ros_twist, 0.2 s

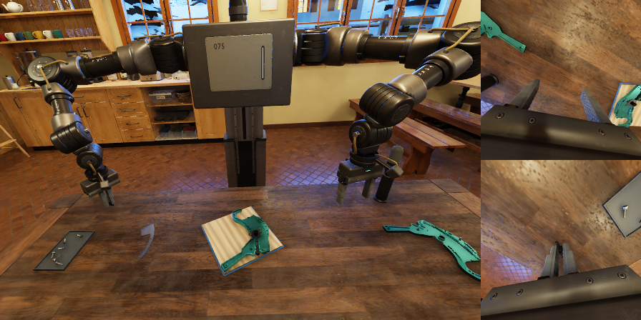R 285 -527 46, -4 -7 -100, 85 -53 1, 10. L 392 335 143, 0 0 -100, 29 -96 0, 80. Base. Camera 913 33 572, -87 -5 -49, -3 100 -5

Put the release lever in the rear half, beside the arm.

right_twist: {linear: {x: 0.011, y: 0.065, z: 0.148}, angular: {x: -0.02, y: -0.05, z: -0.42}}
right_gripper: {position: 0.008}
left_twist: {linear: {x: 0.000, y: 0.000, z: 0.000}, angular: {x: 0.00, y: 0.00, z: 0.00}}
left_gripper: {position: 0.080}
cmd_vel: {linear: {x: 0.000, y: 0.000}, angular: {z: 0.00}}
